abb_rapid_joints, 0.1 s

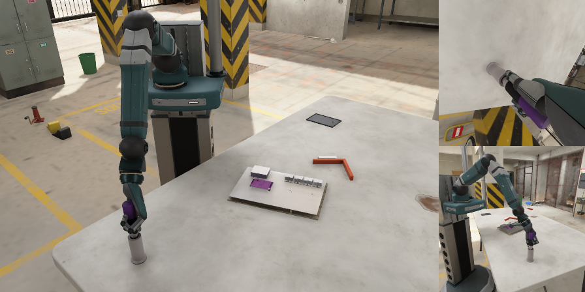R joints 0 53 96 -8 -107, 709 -31 138, 64 -57 -52, 18 76 -62, 0, tips 72 92 78, 22 48 84, 5 41 72. Torso joints 716. Base. Camera 1451 352 815, -87 -10 -48, -10 99 -4
MoveAbsJ [-0.5,53.4,95.9,-7.5,-107.5], vmax, fine, tool0;
g_MoveTo 0.0;
Set_thumb [71.9,91.9,78.1];
Set_index [21.8,48.3,84.1];
Set_middle [4.8,40.9,71.9];
Set_torso [716.0];
Set_base [0.0,0.0,0.0];

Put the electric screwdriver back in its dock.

MoveAbsJ [-0.5,54.1,95.5,-7.6,-107.4], vmax, fine, tool0;
Set_thumb [64.0,95.6,79.5];
Set_index [21.9,47.4,78.2];
Set_middle [5.0,43.2,65.5];
Set_base [0.3,0.0,0.0];
